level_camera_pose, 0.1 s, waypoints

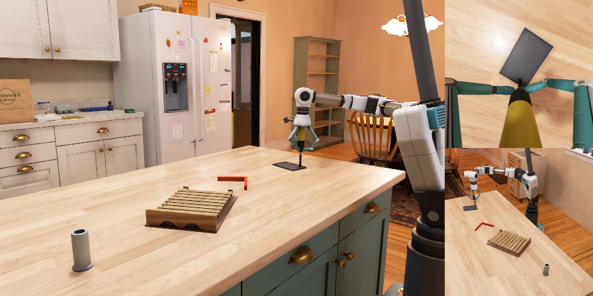R 381 377 1654, -2 100 0, 82 2 57, 20, tips 0 -15 166, 16 9 166, -14 8 166. Base. Camera 446, 0 20 98, 100 1 0
R595594663498600500582502557020t500500500i500500500m500500500 B500500500

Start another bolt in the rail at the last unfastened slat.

R596594663498600499546502589005t500513493i470488476m530493478
